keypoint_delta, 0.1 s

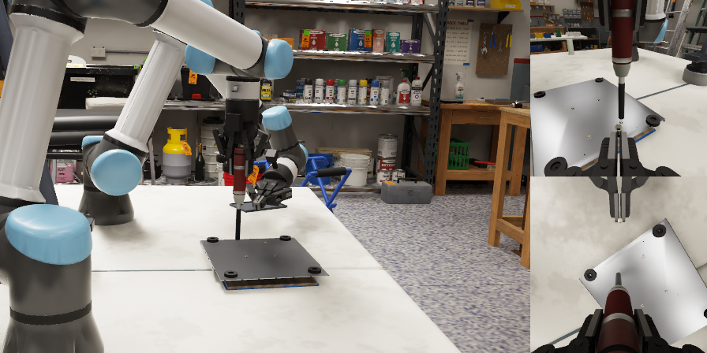R -45 271 1493, 0 100 0, 93 0 -37, 32. L 2 383 1609, -34 26 -91, -94 0 35, 2. Camera 485, 1 19 98, 100 -4 0

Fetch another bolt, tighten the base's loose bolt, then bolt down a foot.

R500500500509499496491499503 L500500500504500499496500502
